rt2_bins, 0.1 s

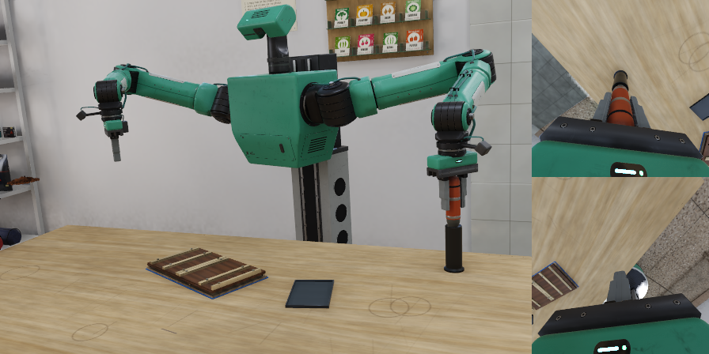R 519 -290 273, 0 0 -100, -41 -91 1, 0. L 199 685 167, -1 1 -100, 90 -43 -1, 34. Base. Camera 1435 1323 528, -68 -70 -19, -70 71 -8

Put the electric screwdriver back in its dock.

0 128 128 128 128 128 128 255 128 128 128 128 128 128 118 128 128 128
